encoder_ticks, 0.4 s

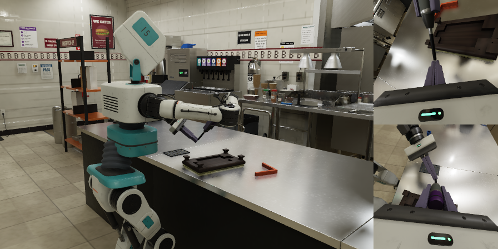R joints 81 49 -77 96 -62 64 -51, 488 -74 207, 1 71 -70, 100 2 3, 33. L joints 66 47 -86 126 -147 52 18, 482 35 111, 57 -50 -65, -82 -41 -41, 0. Torso joints 318. Base. Camera -669 -1424 588, 58 79 -20, 80 -60 0
2974,2603,1171,3146,1337,2781,1471,33,2801,2582,1073,3482,376,2641,2257,0,318,0,0,2048

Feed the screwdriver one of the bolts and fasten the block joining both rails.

2975,2601,1170,3145,1337,2783,1471,0,2796,2584,1073,3484,365,2638,2260,16,319,0,0,2048
